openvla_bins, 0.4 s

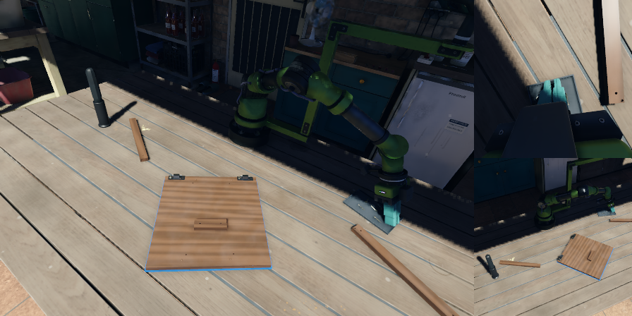R 448 178 754, 17 94 30, -83 30 -48, 7. Camera 593, 8 -78 -62

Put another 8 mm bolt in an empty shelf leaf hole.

127 126 126 128 128 128 1
